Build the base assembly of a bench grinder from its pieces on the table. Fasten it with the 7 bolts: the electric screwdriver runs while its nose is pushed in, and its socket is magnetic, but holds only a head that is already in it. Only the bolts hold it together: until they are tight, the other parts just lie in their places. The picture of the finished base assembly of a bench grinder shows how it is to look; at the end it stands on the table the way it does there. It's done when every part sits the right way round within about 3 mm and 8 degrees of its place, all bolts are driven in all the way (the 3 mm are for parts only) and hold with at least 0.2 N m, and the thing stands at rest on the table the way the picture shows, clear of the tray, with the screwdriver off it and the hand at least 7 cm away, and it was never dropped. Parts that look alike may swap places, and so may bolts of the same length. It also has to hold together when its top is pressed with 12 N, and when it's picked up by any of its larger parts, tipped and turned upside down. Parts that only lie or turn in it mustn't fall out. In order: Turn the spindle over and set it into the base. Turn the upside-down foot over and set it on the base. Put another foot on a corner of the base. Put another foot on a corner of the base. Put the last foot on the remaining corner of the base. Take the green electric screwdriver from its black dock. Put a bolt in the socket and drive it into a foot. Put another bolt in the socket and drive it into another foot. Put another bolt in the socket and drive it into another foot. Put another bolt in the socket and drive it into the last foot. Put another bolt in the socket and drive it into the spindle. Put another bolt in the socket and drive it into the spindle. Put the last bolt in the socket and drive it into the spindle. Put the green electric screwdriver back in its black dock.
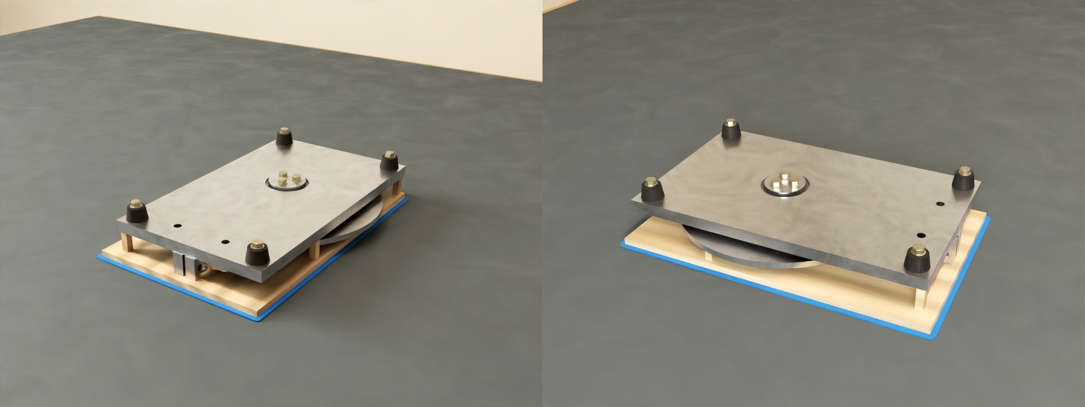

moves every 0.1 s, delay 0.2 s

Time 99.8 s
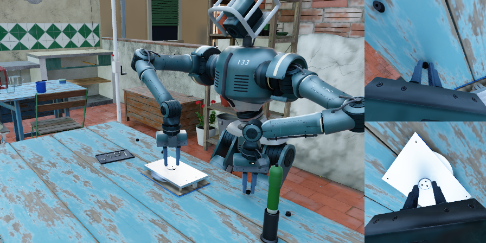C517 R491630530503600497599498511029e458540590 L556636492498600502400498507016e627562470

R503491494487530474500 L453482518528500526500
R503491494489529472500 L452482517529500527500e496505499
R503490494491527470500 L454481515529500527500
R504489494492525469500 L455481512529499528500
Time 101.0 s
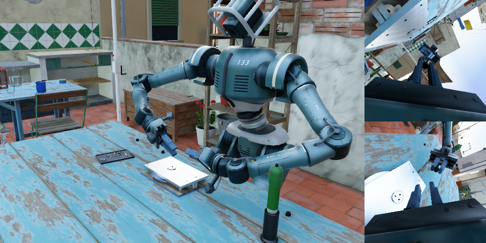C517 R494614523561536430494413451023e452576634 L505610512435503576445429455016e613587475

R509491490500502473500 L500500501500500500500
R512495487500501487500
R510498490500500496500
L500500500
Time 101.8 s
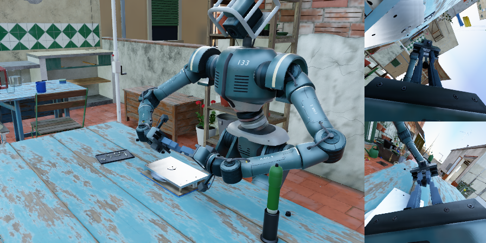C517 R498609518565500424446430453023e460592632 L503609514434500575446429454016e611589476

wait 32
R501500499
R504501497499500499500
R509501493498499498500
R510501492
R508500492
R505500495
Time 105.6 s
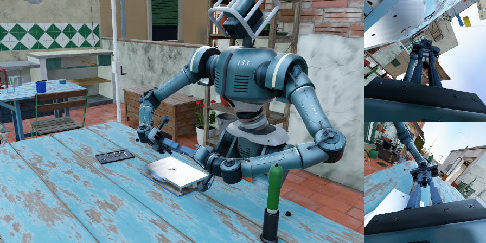C517 R500609516566498425446430454023e461594631 L503609514434500575446429454016e611589476

hold
hold
R501500500500500500487
hold
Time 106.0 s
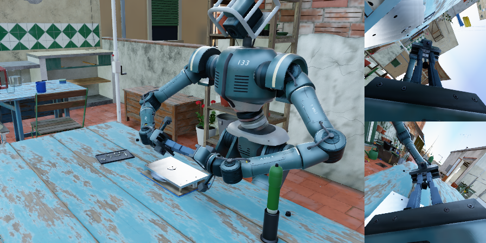C517 R502609514566498425446430454023e461595628 L503609514434501575446429454016e611589476

hold
hold
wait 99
L500500501500500500514
L500500501500500500510
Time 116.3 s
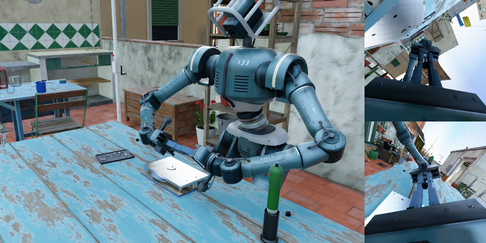C517 R502609514566498425446430454014e461595628 L503609514434500575446429454016e611589476

hold
hold
R499499501 L501501499
R493500505500500501500 L506501492
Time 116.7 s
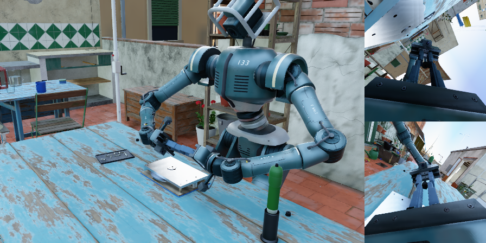C517 R502609514566498425446430454014e461595628 L503609514434500575447429454025e611589476

R488503510503499506500 L516501486498500498510e512488496
R483508512509499516500 L531502485493500494500
R480512511514498526500 L544503488488500489500
R476514511517497531500e471432492 L552506491485500486500
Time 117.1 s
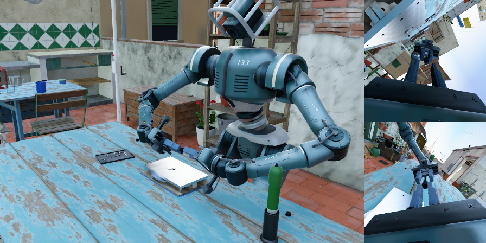C517 R499610517566505425450428451014e460593630 L507610510434504575445429455034e614587475

R473514512519496533500 L554507492483500484500
R470513514520495533500 L555507492482500483500
R469511514520493533500 L555506491482501483500
R469510514521491532500 L554508487481501482500
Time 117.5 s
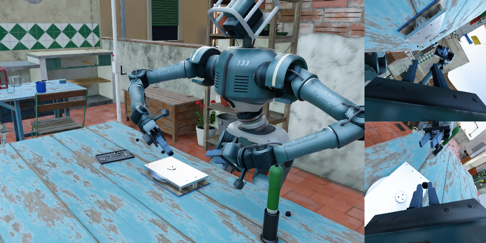C517 R489616522557552436486430430014e449567629 L529612505438534570431433472036e631570474

R468509515522491531500e509443464 L553511482480501481500
R468508516523490530500 L551513476479500480500
R469508516524489529500 L550515471479500479500
R473512515523489526500e516485462 L548516466478501479500
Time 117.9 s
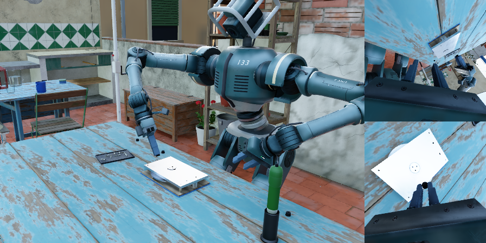C517 R476620529531588465522457412014e448541617 L552616498451568555415448490036e646553480

R478515511520491521500e511503469 L545516462477501478500
R489518505512495512500e505515481 L541517459477500478500
R497517500 L537518458478500479500
R501511500 L534520461480500481500
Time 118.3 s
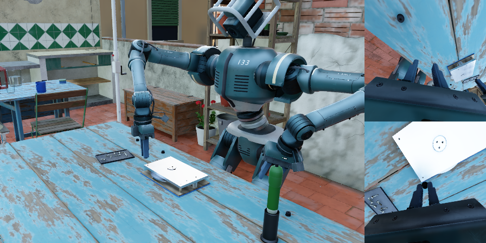C517 R465625535501600498542497409014e454533602 L572622482476593527404474503036e652545485

R501503500500499500500 L527520469484500485500
L515521483491501491500
L505519494
L501512499
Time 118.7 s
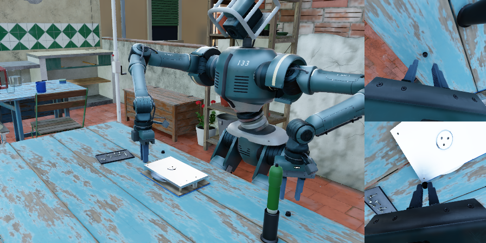C517 R465629535500600499543499410014e454536599 L584631467499600501400499507036e652546485

hold
hold
hold
hold
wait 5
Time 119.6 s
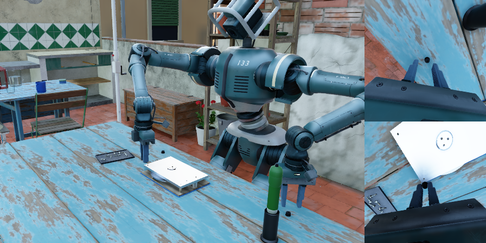C517 R465629535500600499544499410014e454536599 L585635466500600500400500508036e650548483

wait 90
L500500500500500500490
R503502502
R506504504 L499500500
R506506504 L497505500
R503506502 L495511499
R501505501 L496513499
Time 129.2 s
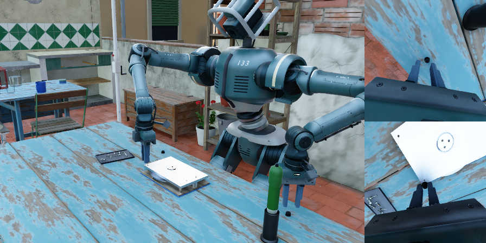C517 R466630536500600499544499410014e454536599 L585635466500600500400500508026e650548483

R500504500 L498512500
R500504500 L499511500
R500504500 L499510500
R500503500 L500507500
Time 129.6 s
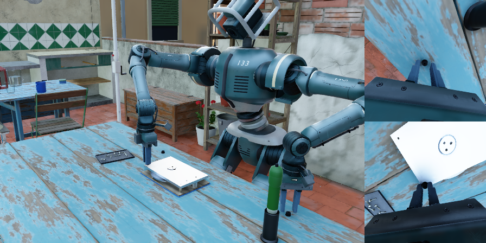C517 R467632536500600499544499410014e454538599 L583639466500600500400500508026e648551482

hold
hold
R500501500500500500514 L499500500500500500484
R500501500500500500510
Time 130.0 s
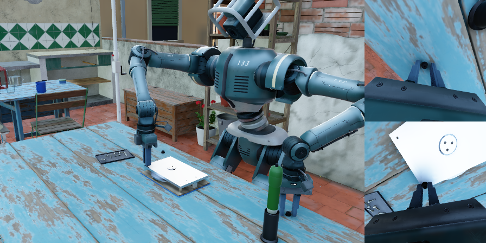C517 R467633536500600499544499410014e454538599 L583642466500600500400500508026e648553481

hold
L500499500
hold
hold
